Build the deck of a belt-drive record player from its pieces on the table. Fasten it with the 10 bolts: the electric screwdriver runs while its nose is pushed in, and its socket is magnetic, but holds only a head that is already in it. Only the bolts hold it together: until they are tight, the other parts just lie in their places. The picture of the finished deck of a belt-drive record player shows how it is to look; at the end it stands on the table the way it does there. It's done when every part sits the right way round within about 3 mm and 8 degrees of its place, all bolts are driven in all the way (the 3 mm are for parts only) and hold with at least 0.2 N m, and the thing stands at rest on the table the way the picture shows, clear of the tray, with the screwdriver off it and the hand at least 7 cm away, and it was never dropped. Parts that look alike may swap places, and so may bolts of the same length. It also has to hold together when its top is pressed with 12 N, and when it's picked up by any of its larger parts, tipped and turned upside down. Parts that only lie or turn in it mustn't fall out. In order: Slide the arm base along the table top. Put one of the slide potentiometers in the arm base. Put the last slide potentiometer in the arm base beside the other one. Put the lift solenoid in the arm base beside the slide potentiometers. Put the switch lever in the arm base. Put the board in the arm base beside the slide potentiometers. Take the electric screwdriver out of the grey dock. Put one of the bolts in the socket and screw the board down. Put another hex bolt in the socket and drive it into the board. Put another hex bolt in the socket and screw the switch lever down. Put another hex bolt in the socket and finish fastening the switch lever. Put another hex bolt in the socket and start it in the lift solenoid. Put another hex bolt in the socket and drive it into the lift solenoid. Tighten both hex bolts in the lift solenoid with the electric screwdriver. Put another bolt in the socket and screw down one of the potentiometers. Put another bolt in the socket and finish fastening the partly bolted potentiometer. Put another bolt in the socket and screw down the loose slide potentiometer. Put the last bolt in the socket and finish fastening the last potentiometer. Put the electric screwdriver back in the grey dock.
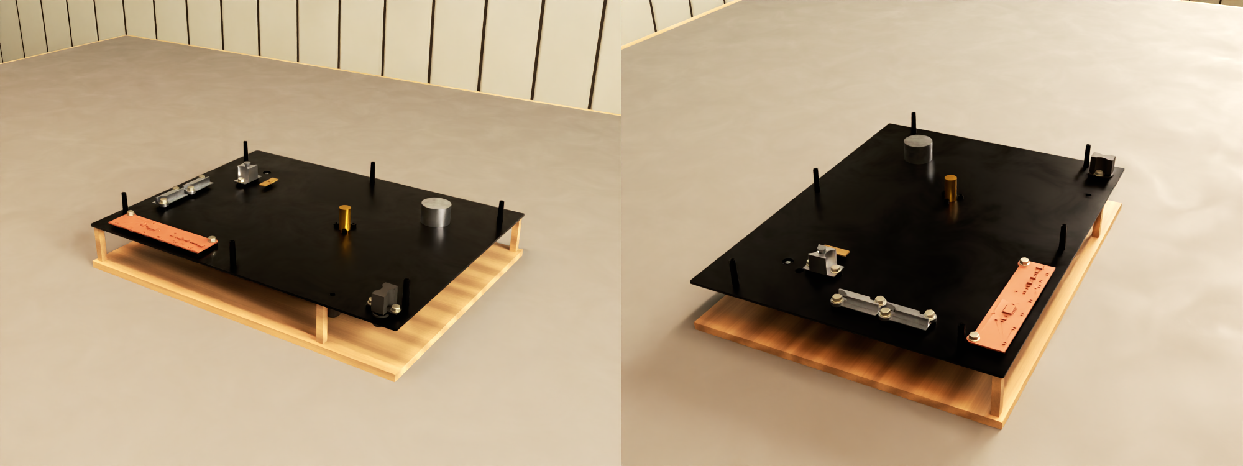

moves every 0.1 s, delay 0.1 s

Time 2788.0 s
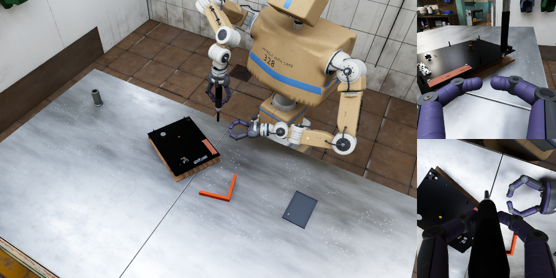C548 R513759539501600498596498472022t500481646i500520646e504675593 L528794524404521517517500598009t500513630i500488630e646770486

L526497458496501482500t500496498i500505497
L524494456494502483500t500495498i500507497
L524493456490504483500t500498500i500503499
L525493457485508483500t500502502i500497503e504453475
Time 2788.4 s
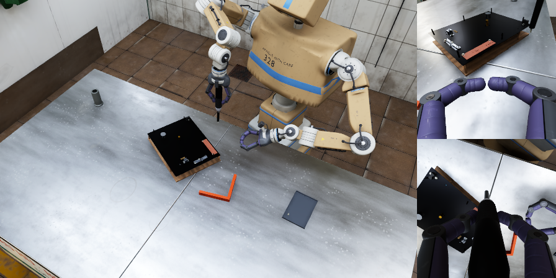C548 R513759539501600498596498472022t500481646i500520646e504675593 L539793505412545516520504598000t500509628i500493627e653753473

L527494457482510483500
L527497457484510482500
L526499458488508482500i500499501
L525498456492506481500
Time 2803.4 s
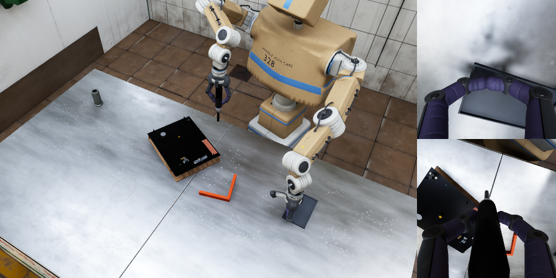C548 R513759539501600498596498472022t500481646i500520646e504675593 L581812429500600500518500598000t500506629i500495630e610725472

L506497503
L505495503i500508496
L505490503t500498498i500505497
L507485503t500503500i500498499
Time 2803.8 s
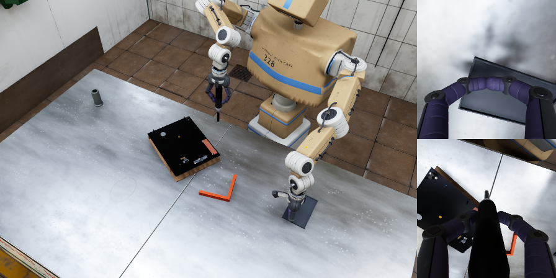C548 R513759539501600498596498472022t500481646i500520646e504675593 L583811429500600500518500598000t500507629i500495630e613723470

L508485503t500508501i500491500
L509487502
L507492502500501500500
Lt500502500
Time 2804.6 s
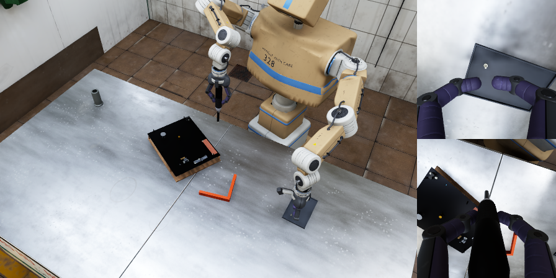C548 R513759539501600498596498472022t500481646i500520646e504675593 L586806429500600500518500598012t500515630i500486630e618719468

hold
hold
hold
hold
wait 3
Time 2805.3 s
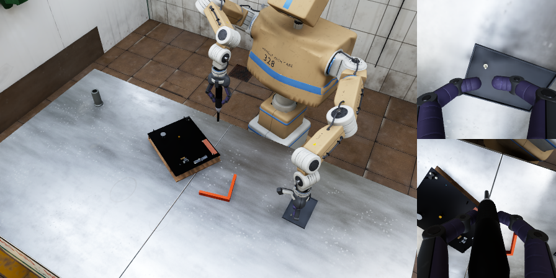C548 R513759539501600498596498472022t500481646i500520646e504675593 L586806429500600500518500598012t500515630i500486630e618719468

hold
hold
hold
hold
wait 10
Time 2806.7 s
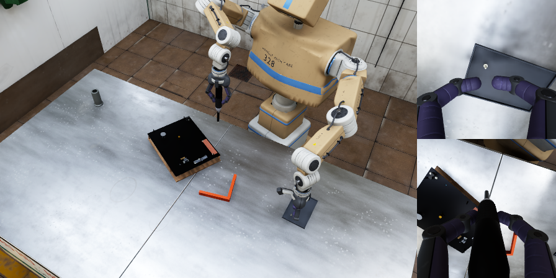C548 R513759539501600498596498472022t500481646i500520646e504675593 L586806429500600500518500598012t500515630i500486630e618719468

hold
hold
hold
hold
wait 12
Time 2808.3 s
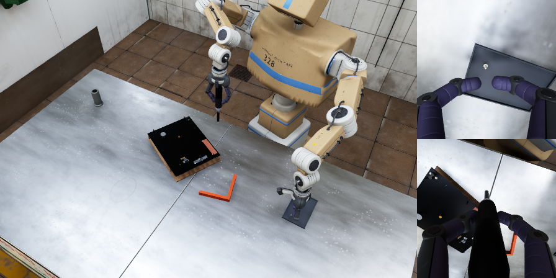C548 R513759539501600498596498472022t500481646i500520646e504675593 L586806429500600500518500598012t500515630i500486630e618719468

hold
hold
hold
hold
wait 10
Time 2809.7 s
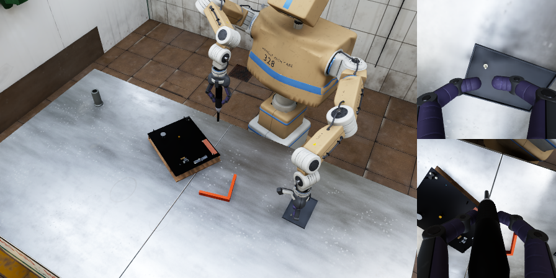C548 R513759539501600498596498472022t500481646i500520646e504675593 L586806429500600500518500598012t500515630i500486630e618719468

hold
hold
hold
hold
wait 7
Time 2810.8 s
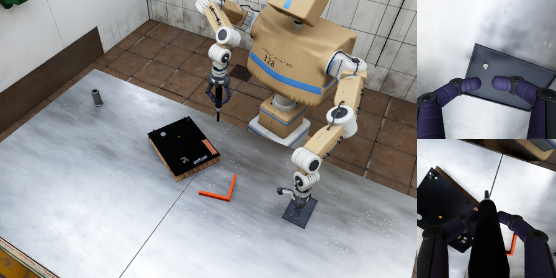C548 R513759539501600498596498472022t500481646i500520646e504675593 L586806429500600500518500598012t500515630i500486630e618719468

hold
hold
hold
hold
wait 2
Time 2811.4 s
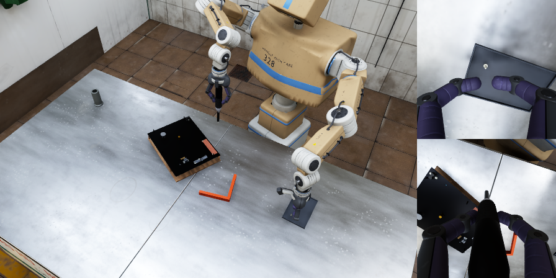C548 R513759539501600498596498472022t500481646i500520646e504675593 L586806429500600500518500598012t500515630i500486630e618719468

hold
hold
hold
hold
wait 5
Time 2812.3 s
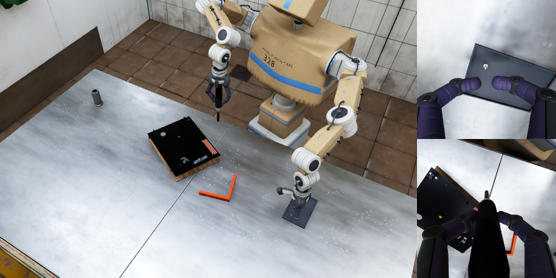C548 R513759539501600498596498472022t500481646i500520646e504675593 L586806429500600500518500598012t500515630i500486630e618719468

hold
hold
hold
hold
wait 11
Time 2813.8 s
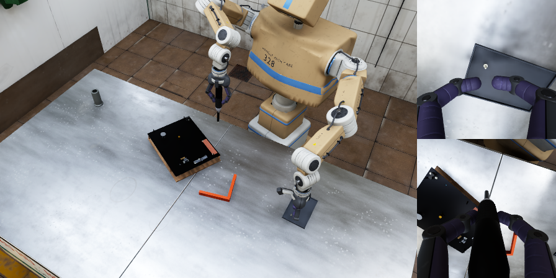C548 R513759539501600498596498472022t500481646i500520646e504675593 L586806429500600500518500598012t500515630i500486630e618719468

hold
hold
hold
hold
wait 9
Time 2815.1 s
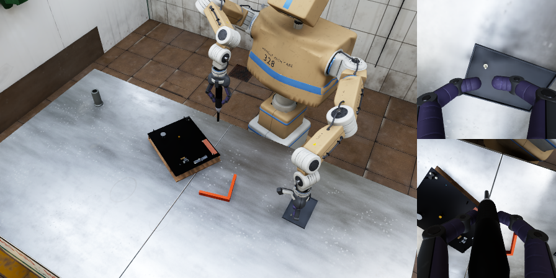C548 R513759539501600498596498472022t500481646i500520646e504675593 L586806429500600500518500598012t500515630i500486630e618719468

hold
hold
hold
hold
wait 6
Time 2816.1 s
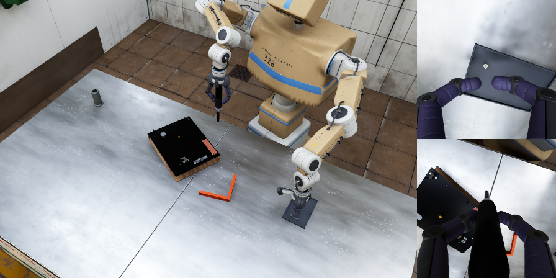C548 R513759539501600498596498472022t500481646i500520646e504675593 L586806429500600500518500598012t500515630i500486630e618719468

hold
hold
hold
hold
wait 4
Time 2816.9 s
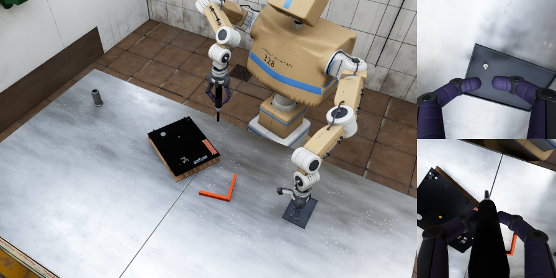C548 R513759539501600498596498472022t500481646i500520646e504675593 L586806429500600500518500598012t500515630i500486630e618719468

hold
hold
hold
hold
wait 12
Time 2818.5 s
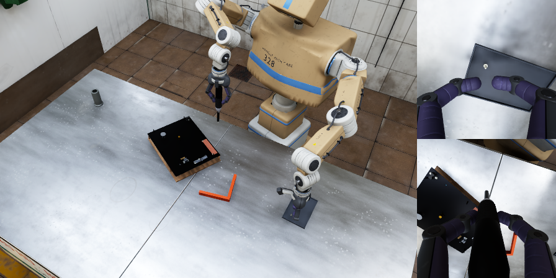C548 R513759539501600498596498472022t500481646i500520646e504675593 L586806429500600500518500598012t500515630i500486630e618719468

hold
hold
hold
hold
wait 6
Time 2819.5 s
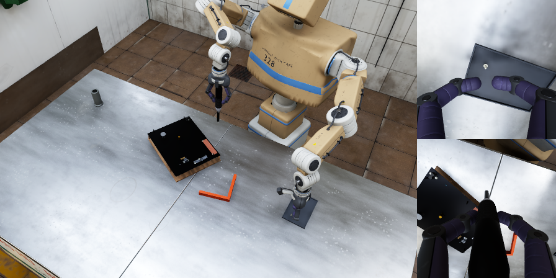C548 R513759539501600498596498472022t500481646i500520646e504675593 L586806429500600500518500598012t500515630i500486630e618719468

hold
hold
hold
hold
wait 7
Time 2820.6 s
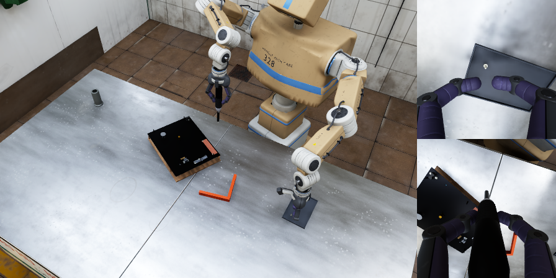C548 R513759539501600498596498472022t500481646i500520646e504675593 L586806429500600500518500598012t500515630i500486630e618719468

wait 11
Ri500460477
hold
hold
hold
hold
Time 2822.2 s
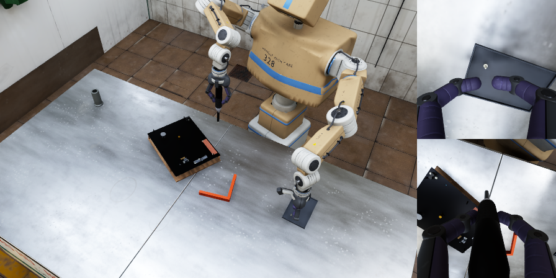C548 R513759539501600498596498472022t500482646i500520646e504675593 L586806429500600500518500598012t500515630i500486630e618719468

hold
hold
hold
hold
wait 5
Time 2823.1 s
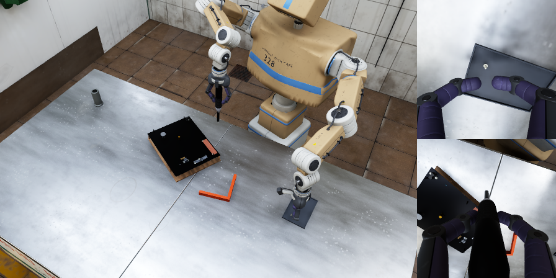C548 R513759539501600498596498472022t500482646i500520646e504675593 L586806429500600500518500598012t500515630i500486630e618719468

hold
hold
hold
hold
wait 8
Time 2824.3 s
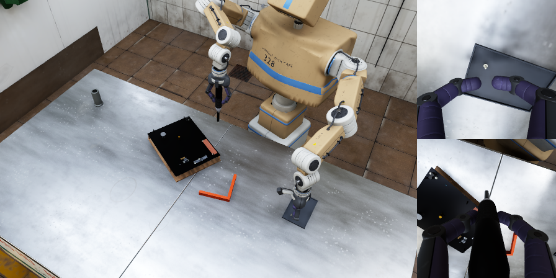C548 R513759539501600498596498472022t500482646i500520646e504675593 L586806429500600500518500598012t500515630i500486630e618719468

hold
hold
hold
hold
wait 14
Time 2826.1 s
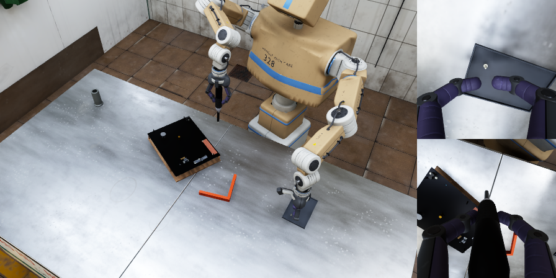C548 R513759539501600498596498472022t500482646i500520646e504675593 L586806429500600500518500598012t500515630i500486630e618719468

hold
hold
hold
hold
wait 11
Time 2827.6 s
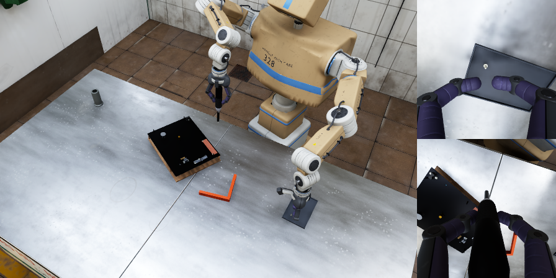C548 R513759539501600498596498472022t500482646i500520646e504675593 L586806429500600500518500598012t500515630i500486630e618719468

hold
hold
hold
hold
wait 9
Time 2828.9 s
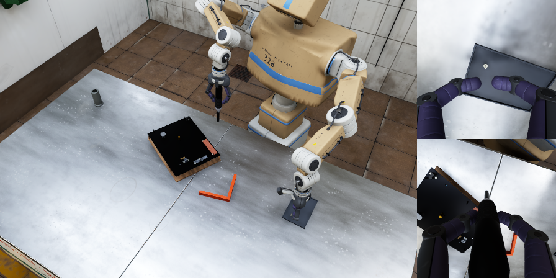C548 R513759539501600498596498472022t500482646i500520646e504675593 L586806429500600500518500598012t500515630i500486630e618719468

hold
hold
hold
hold
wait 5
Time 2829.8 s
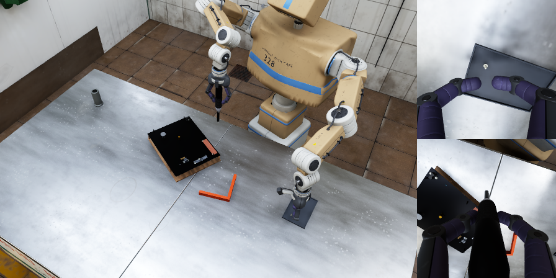C548 R513759539501600498596498472022t500482646i500520646e504675593 L586806429500600500518500598012t500515630i500486630e618719468

hold
hold
hold
hold
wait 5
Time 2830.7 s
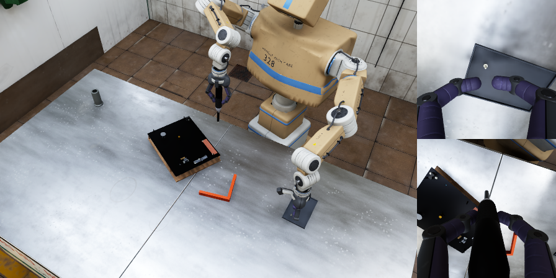C548 R513759539501600498596498472022t500482646i500520646e504675593 L586806429500600500518500598012t500515630i500486630e618719468

hold
hold
hold
hold
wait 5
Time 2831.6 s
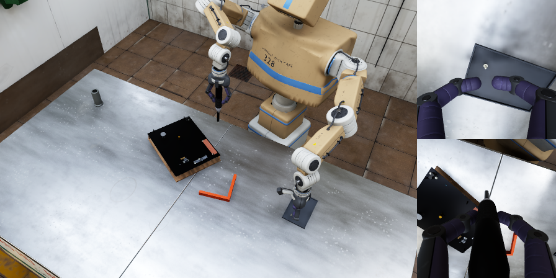C548 R513759539501600498596498472022t500482646i500520646e504675593 L586806429500600500518500598012t500515630i500486630e618719468

hold
hold
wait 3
L500500503500501499500t500498500i500501500
L498505503499505493500t500496498i500504498
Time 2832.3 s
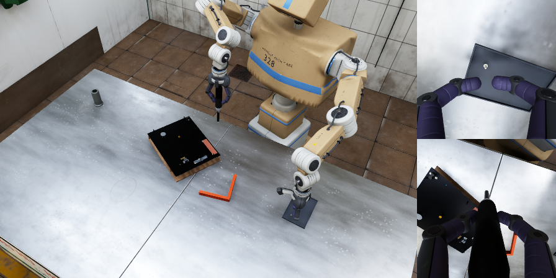C548 R513759539501600498596498472022t500481646i500520646e504675593 L586806429500600500518500598012t500515630i500486630e617719468

L496509504497509489500t500495498i500506498e451520526
L494508504497509491500t500495498i500507497
L497507504498506494500t500502501i500499501
L500507504
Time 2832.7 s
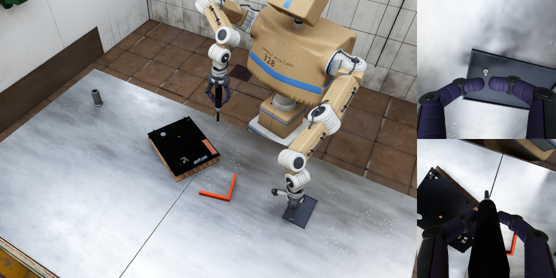C548 R512759539501600498596498472022t500481646i500520646e504675593 L584810429512599498529499596001t500509628i500492628e603726477

L502506504
hold
L502499503i500499501
hold
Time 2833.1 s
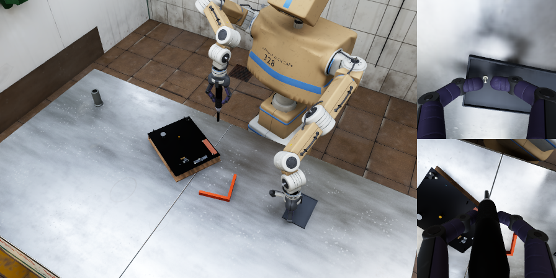C548 R513759539501600498596498472022t500482646i500520646e504675593 L584813429513599497530499595008t500513630i500488630e602728478

hold
hold
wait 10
L501497503
hold
